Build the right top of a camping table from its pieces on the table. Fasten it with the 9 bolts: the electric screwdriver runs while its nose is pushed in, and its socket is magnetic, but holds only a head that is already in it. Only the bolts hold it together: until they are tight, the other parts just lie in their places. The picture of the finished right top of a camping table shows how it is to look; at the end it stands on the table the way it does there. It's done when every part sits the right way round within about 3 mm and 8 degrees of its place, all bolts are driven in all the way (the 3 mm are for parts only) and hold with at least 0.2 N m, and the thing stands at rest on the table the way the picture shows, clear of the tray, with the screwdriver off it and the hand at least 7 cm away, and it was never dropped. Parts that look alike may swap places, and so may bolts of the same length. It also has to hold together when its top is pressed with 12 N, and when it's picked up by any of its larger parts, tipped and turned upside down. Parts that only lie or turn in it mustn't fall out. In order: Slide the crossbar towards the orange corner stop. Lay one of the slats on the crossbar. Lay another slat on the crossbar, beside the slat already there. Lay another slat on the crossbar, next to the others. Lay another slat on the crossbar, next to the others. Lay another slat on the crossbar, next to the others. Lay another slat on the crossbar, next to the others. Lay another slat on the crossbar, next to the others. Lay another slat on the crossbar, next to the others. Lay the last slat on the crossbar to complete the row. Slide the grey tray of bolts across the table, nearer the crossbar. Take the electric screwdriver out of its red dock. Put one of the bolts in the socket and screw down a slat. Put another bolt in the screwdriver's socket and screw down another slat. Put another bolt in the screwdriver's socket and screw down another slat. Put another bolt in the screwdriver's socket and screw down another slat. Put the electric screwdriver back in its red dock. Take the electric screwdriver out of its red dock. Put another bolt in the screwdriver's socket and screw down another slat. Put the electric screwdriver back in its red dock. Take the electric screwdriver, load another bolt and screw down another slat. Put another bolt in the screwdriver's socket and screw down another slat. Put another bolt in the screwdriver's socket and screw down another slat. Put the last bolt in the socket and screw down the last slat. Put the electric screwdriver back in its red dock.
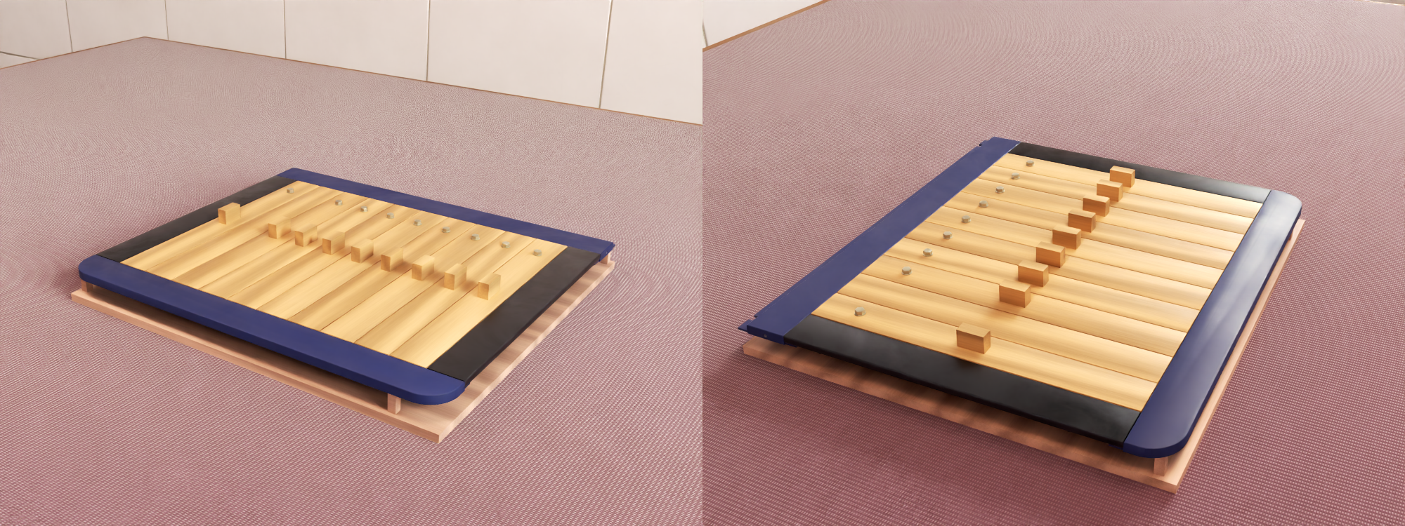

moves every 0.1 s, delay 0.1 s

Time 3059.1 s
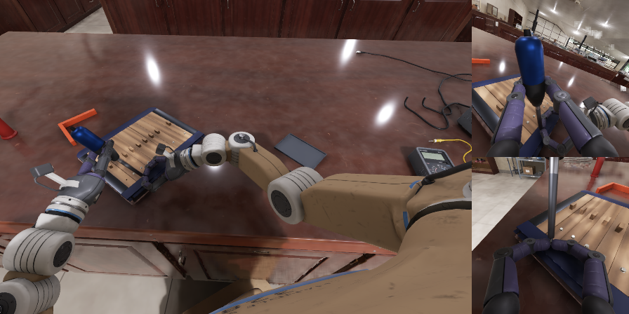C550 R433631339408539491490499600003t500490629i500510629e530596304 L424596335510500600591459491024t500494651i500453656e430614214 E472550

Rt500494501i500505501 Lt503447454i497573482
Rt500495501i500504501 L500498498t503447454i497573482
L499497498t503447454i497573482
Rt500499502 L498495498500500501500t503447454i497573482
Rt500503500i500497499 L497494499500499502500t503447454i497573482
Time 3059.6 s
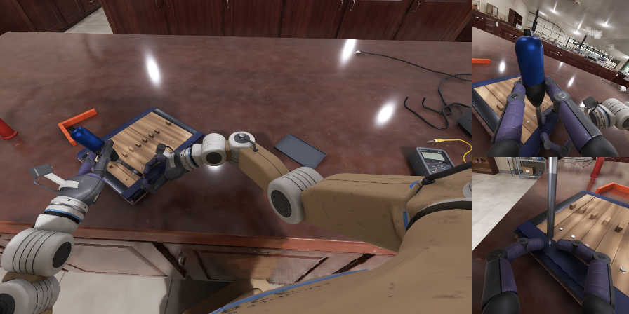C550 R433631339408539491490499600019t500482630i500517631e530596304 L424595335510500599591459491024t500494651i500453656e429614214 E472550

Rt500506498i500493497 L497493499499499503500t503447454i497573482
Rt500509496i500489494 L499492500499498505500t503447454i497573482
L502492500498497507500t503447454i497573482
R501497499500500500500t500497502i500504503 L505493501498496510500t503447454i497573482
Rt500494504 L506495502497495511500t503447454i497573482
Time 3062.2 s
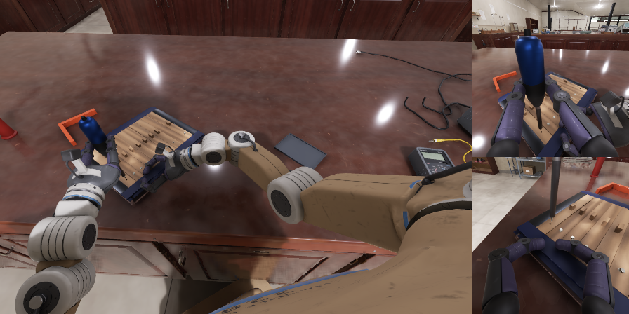C550 R433630339409540491490499600014t500484630i500515631e530596304 L426594338490510599599497511024t500494651i500454656e417610219 E472550

Lt503447454i497573482
Lt503447454i497573482
Lt503447454i497573482
Lt503447454i497573482
Lt503447455i497573482
Lt503447454i497573482
Lt503447455i497573482
Lt503447454i497573482
Lt503447455i497573482
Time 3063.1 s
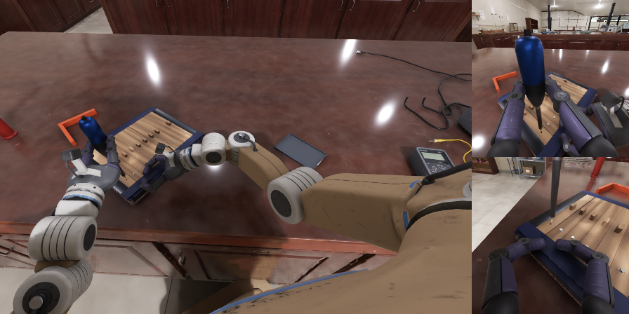C550 R433630339409539491490499599014t500484630i500515631e530596304 L426594338490510599599497510024t500494651i500454656e412608220 E472550

Lt503447454i497573482
Lt503447455i497573482
Lt503447454i497573482
Lt503447454i497573482
Lt503447454i497573482
Lt503447454i497573482
Lt503447454i497573482
Lt503447454i497573482
Lt503447454i497573482
Lt503447454i497573482
Lt503447454i497573482
Lt503447454i497573482
Lt503447454i497573482
Lt503447454i497573482
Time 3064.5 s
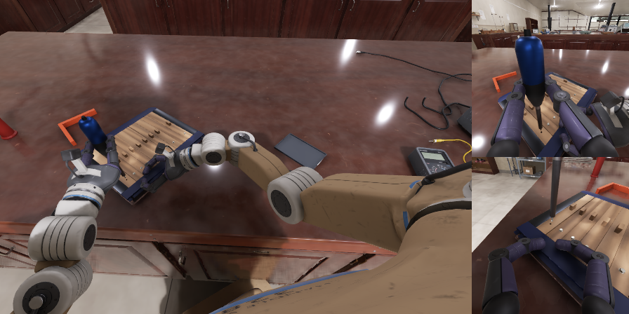C550 R433630339409539491490499599014t500484630i500515631e530596304 L426594338490510599599497510024t500494651i500454656e412608220 E472550

Lt503447454i497573482
Lt503447454i497573482
Lt503447454i497573482
Lt503447454i497573482
Lt503447454i497573482
Lt503447454i497573482
Lt503447454i497573482
Lt503447454i497573482
Lt503447454i497573482
Lt503447454i497573482
Lt503447454i497573482
Lt503447454i497573482
Lt503447454i497573482
Lt503447454i497573482
L501498498t503447454i497573482
L501498497t503447454i497573482
Lt503447454i497573482
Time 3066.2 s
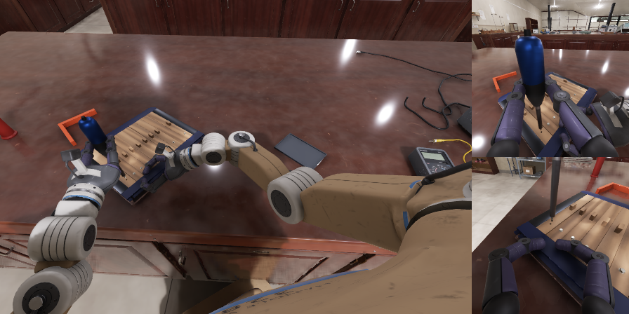C550 R433630339409539491490499599014t500484630i500515631e530596304 L426594337490510599599497510024t500494651i500454656e412608220 E472550

L502499498t503447454i497573482
L502500498t503447454i497573482
L501502499t503447454i497573482
L501502499t503447454i497573482
L501502499t503447454i497573482
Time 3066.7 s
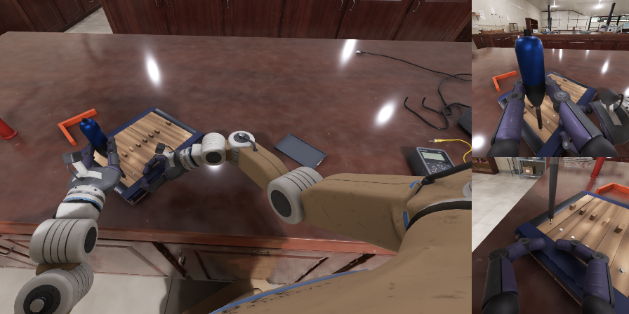C550 R433630339409539491490499599014t500484630i500515631e530596304 L426595337490510599599497510024t500494651i500454656e413609220 E472550

L501501499t503447454i497573482
L501501499t503447454i497573482
L501501499t503447454i497573482
L501501499t503447454i497573482
Lt503447454i497573482e497498502
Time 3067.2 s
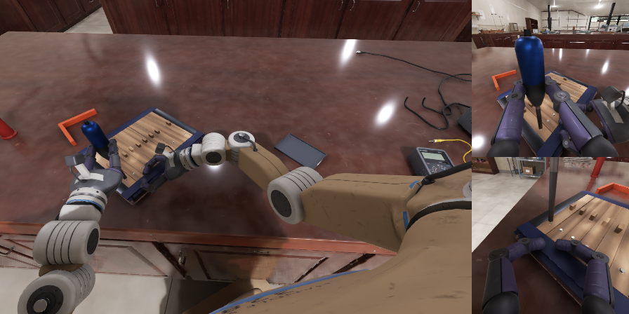C550 R433630339409539491490499599014t500484630i500515631e530596304 L426597337490510599599497510024t500494651i500454656e413609219 E472550

L501500500t503447454i497573482
L500500500t503447454i497573482
Lt503447454i497573482
Lt503447454i497573482
Lt503447454i497573482
Lt503447454i497573482
Lt503447454i497573482
Lt503447454i497573482
Lt503447454i497573482
Lt503447454i497573482
Lt503447454i497573482
L501499499t503447454i497573482
Lt503447454i497573482
Lt503447454i497573482
Lt503447454i497573482
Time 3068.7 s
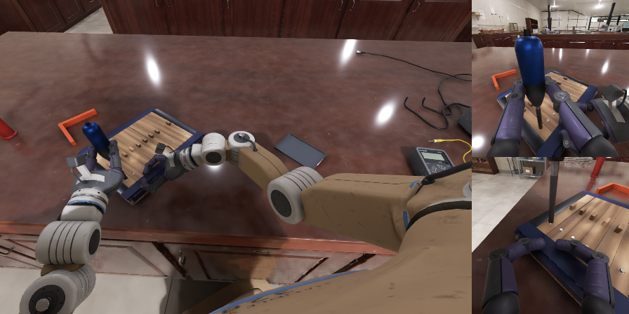C550 R433631339409539491490499599014t500484630i500515631e530596304 L426598337490510599599497510024t500494651i500454656e412609219 E472550

L501501499t503447454i497573482
L501503499t503447455i497573482
L501505499t503447454i497573482
Lt503447454i497573482
L500504499t503447454i497573482
L500504499t503447454i497573482
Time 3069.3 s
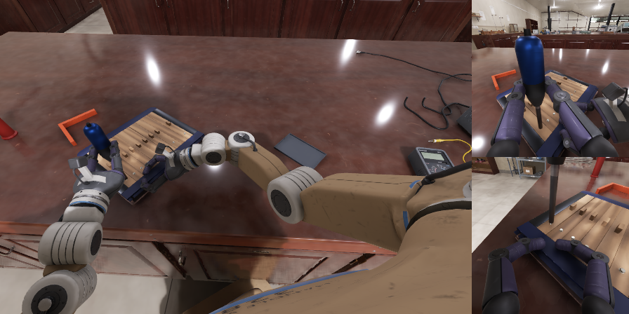C550 R433631339409539491490499599014t500484630i500515631e529596304 L426598337490509599599498510024t500494651i500454656e412609219 E472550

L500504499t503447454i497573482
L501504499t503447454i497573482
Lt503447454i497573482
Lt503447454i497573482
L500504499t503447454i497573482
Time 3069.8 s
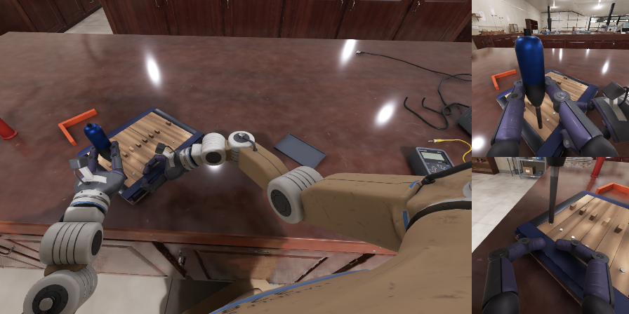C550 R432631339409539491490499599014t500484630i500515631e529596304 L426599337490509599599498510024t500494651i500454656e412609219 E472550

Lt503447454i497573482
Lt503447454i497573482
Lt503447454i497573482
L500504498t503447454i497573482
Lt503447454i497573482
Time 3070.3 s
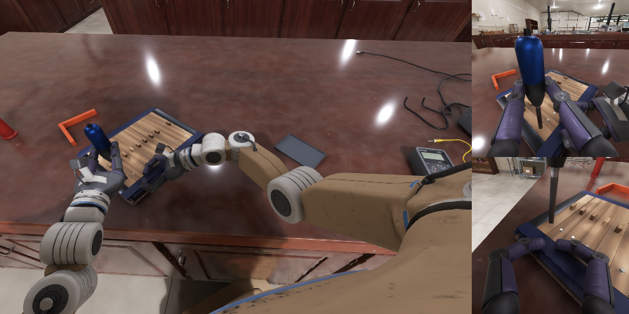C550 R432631339409539491490499599014t500484630i500515631e529596304 L426599337490509599599498510024t500494651i500454656e412609219 E472550

Lt503447454i497573482
L501504499t503447454i497573482
Lt503447454i497573482
L501503499499501499500t503447454i497573482
Lt503447454i497573482
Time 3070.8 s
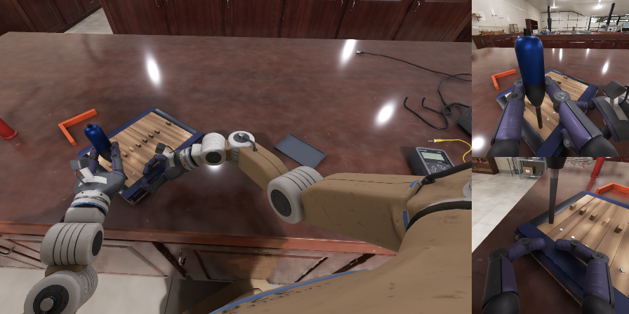C550 R432630339409539491490499599014t500484630i500515631e529596304 L426599337490510599599498510024t500494651i500454656e412609219 E472550

L500503499t503447454i497573482
Lt503447454i497573482
Lt503447454i497573482
Lt503447454i497573482
Lt503447454i497573482
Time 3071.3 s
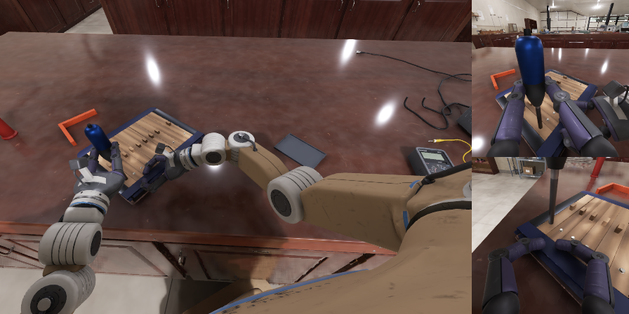C550 R432630339409539491490499599014t500484630i500515631e529596304 L426599337491510599600497510024t500494651i500454656e412609219 E472550

Lt503447454i497573482
Lt503447454i497573482
Lt503447454i497573482
Lt503447454i497573482
L500504499t503447454i497573482
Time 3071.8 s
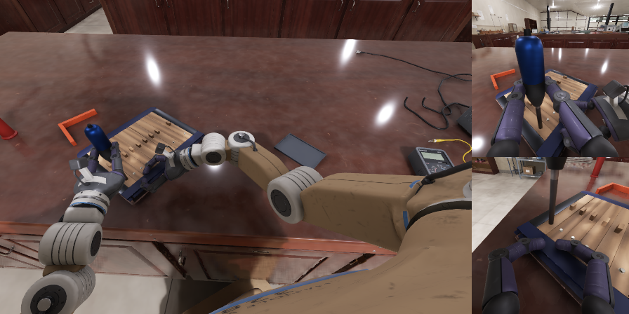C550 R432630339409539491490499599014t500484630i500515631e529596304 L426599337491510599600497510024t500494651i500454656e412609219 E472550

Lt503447454i497573482
L501503498t503447454i497573482
Lt503447454i497573482
Lt503447454i497573482
Lt503447454i497573482
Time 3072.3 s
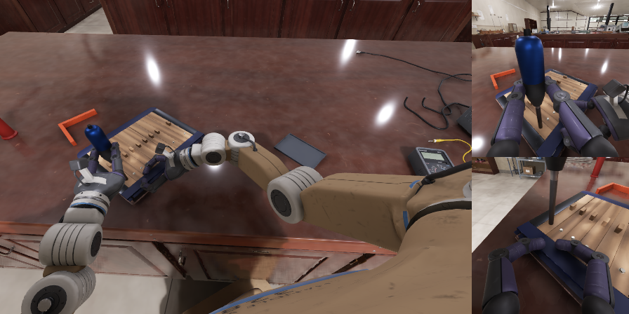C550 R432630339409539491490499599014t500484630i500515631e529596304 L426600337491510599600497510024t500494651i500454656e412609218 E472550

L500503499t503447454i497573482
Lt503447454i497573482
L501503499499501500500t503446453i497573482
Lt503447454i497573482
Lt503447453i497573482
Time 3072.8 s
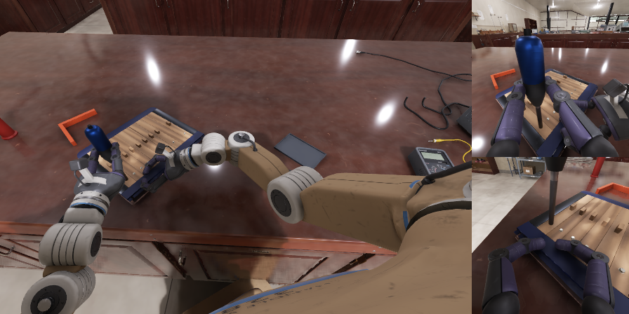C550 R432630339409539491490499599014t500484630i500515631e529596304 L426600337491510599600498509024t500494651i500454656e412609218 E472550

L501503499t503447454i497573482
Lt503447453i497573482
Lt503447454i497573482
L500503499t503447454i497573482
Lt503447454i497573482
Lt503447454i497573482e597520490
Lt503447454i497573482
Lt503447454i497573482
